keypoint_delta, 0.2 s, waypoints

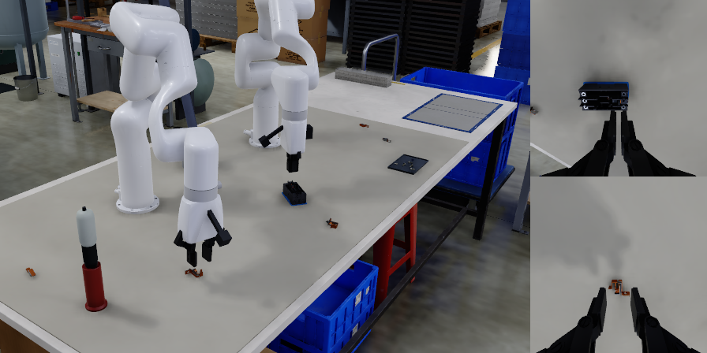R -141 720 1141, -4 100 -3, -77 -5 -63, 33. L 98 682 1600, 1 100 0, -29 0 96, 6. Camera 788, 1 41 91, 100 -2 0

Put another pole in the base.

R500500500 L500498500499500505502500496
